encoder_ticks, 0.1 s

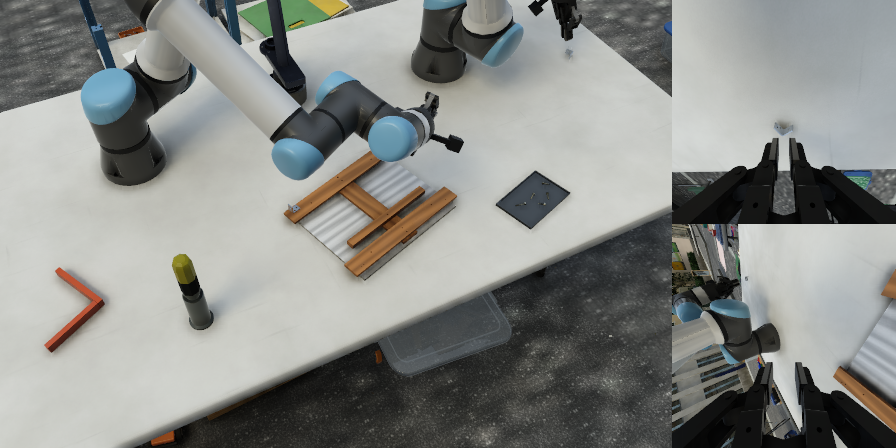R joints 30 27 93 104 35 -11, 406 160 187, -55 64 -54, 24 -50 -83, 25. L joints -106 -19 153 143 77 -27, 165 745 80, 18 22 -96, -97 23 -12, 12. Camera 1210 -422 1073, -56 26 -78, 43 90 -1
2386,2354,3109,3226,2441,1921,25,843,1833,3786,3680,2923,1738,12

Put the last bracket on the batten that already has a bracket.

2386,2354,3109,3225,2441,1921,25,744,1804,3817,3662,2834,1478,12
